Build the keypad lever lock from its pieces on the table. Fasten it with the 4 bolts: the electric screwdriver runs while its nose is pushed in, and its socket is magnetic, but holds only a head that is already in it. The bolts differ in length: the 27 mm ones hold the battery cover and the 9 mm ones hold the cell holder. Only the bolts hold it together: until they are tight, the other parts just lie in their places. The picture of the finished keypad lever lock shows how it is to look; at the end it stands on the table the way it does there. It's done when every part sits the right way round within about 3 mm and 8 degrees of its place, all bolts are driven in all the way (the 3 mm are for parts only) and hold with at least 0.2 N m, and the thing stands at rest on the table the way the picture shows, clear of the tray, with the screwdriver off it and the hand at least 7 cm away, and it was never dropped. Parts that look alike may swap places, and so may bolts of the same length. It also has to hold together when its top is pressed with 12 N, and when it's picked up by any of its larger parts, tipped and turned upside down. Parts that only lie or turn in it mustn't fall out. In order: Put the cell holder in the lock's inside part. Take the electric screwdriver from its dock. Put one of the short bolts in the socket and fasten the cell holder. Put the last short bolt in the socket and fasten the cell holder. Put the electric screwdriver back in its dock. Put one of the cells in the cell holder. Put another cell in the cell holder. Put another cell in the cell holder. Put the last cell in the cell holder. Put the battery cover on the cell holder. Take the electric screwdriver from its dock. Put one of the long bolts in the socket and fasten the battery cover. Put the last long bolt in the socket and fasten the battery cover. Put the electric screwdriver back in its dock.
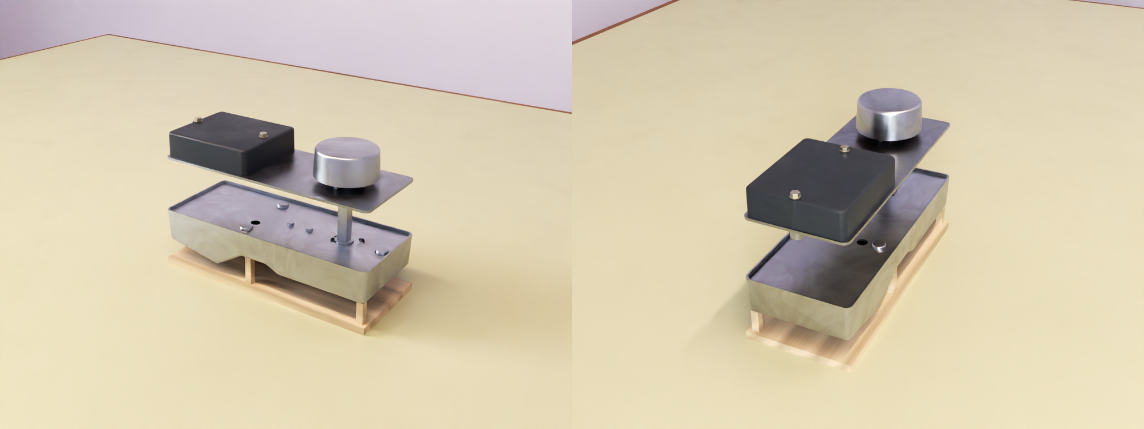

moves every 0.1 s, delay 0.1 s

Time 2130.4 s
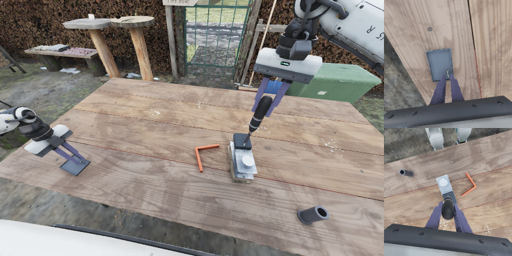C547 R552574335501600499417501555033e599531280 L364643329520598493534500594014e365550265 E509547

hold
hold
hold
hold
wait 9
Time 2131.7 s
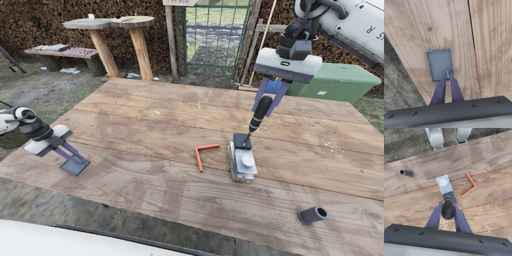C547 R552574335501600499417501555033e599531280 L364643329520598493534500594014e365550265 E509547

hold
hold
hold
hold
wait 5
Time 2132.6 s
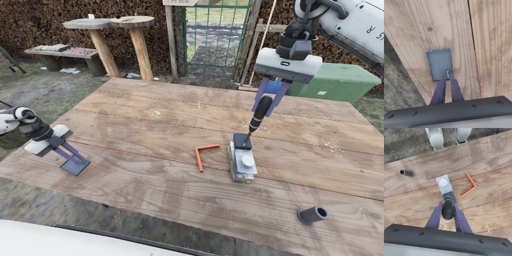C547 R552574335501600499417501555033e599531280 L364643329520598493534500594014e365550265 E509547

hold
hold
hold
hold
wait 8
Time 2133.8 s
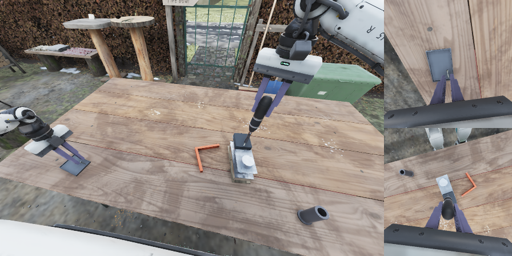C547 R552574335501600499417501555033e599531280 L364643329520598493534500594014e365550265 E509547

hold
hold
hold
hold
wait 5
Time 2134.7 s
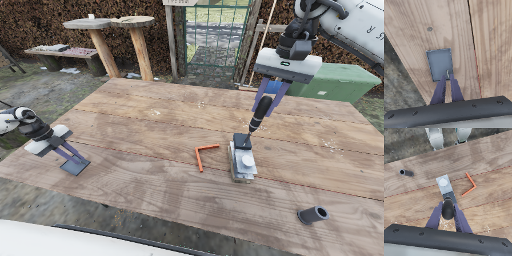C547 R552574335501600499417501555033e599531280 L364643329520598493534500594014e365550265 E509547

hold
hold
hold
hold
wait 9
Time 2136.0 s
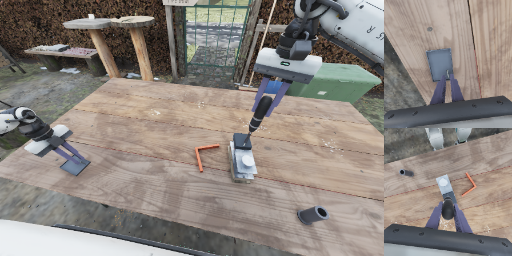C547 R552574335501600499417501555033e599531280 L364643329520598493534500594014e365550265 E509547

hold
hold
hold
hold
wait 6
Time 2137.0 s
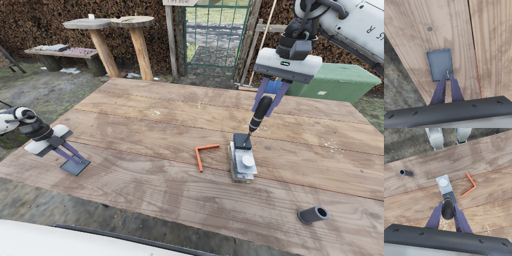C547 R552574335501600499417501555033e599531280 L364643329520598493534500594014e365550265 E509547

hold
hold
hold
hold
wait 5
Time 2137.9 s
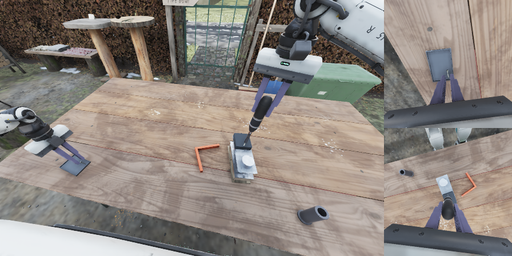C547 R552574335501600499417501555033e599531280 L364643329520598493534500594014e365550265 E509547

hold
hold
hold
hold
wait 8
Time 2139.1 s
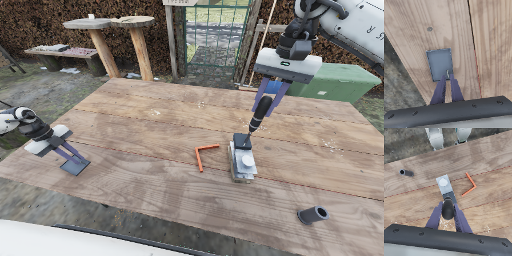C547 R552574335501600499417501555033e599531280 L364643329520598493534500594014e365550265 E509547

hold
hold
hold
hold
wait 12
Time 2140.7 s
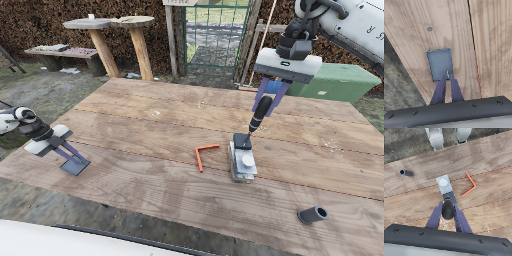C547 R552574335501600499417501555033e599531280 L364643329520598493534500594014e365550265 E509547

hold
hold
hold
hold
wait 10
